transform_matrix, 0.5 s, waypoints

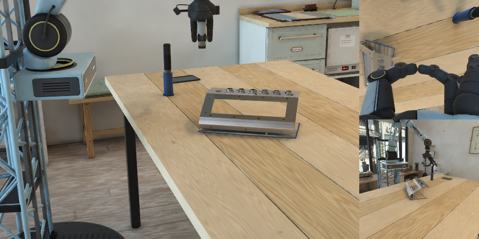R 566 266 232, 0 3 -100, 8 100 3, 0, tips 0 -16 156, 30 120 161, 0 7 156, -30 120 161. Camera 408 -1680 579, 3 95 -31, 100 -4 -3
matrix: -0.996 0.084 -0.003 0.566 0.084 0.996 0.035 0.266 0.006 0.034 -0.999 0.232; gripper: 0.000; thumb: 0.000 -0.016 0.156; index: 0.030 0.120 0.161; middle: 0.000 0.007 0.156; ring: -0.030 0.120 0.161

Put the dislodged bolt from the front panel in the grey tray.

matrix: -0.595 0.803 0.025 0.619 0.804 0.595 0.018 0.185 0.000 0.030 -1.000 0.213; gripper: 0.009; thumb: 0.000 -0.017 0.158; index: 0.030 0.125 0.157; middle: 0.000 0.015 0.161; ring: -0.030 0.125 0.157
